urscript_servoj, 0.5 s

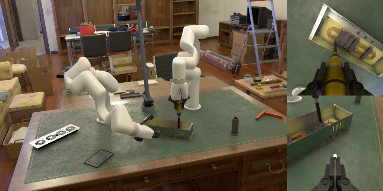R joints -41 48 54 117 31 48 -125, 507 -87 76, -24 84 -48, 96 28 0, 2. L joints 30 -10 5 135 1 54 30, 391 100 182, 0 0 -100, -7 -100 0, 33. Camera 1867 -446 856, -91 20 -36, 23 97 -5
servoj([-0.7081, 0.8374, 0.9354, 2.0403, 0.5494, 0.8424, -2.1787]) # right
rq_move(250) # right
servoj([0.5206, -0.1667, 0.0836, 2.3591, 0.0190, 0.9497, 0.5217]) # left
rq_move(161) # left

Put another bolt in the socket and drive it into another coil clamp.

rq_move(255) # right
servoj([0.5214, -0.1647, 0.0879, 2.3529, 0.0116, 0.9593, 0.5319]) # left
rq_move(255) # left
